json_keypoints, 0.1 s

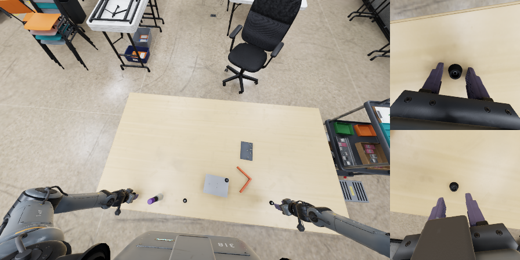R 107 -553 99, 0 0 -100, 35 -94 0, 44. L 91 441 13, 0 -1 -100, 34 94 -1, 48. Base. Camera 216 4 1054, 36 2 -93, 7 -100 0
{"right": {"points": [106.7, -553.7, 219.2, 96.2, -523.6, 99.2, 118.3, -583.3, 99.1]}, "left": {"points": [90.7, 442.1, 133.5, 102.7, 473.0, 13.3, 79.9, 409.4, 13.7]}, "base": [0.0, 0.0, 0.000]}

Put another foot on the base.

{"left": {"points": [90.6, 441.2, 133.6, 95.8, 453.3, 13.5, 86.5, 427.4, 13.6]}, "base": [0.2, 0.0, 0.000]}
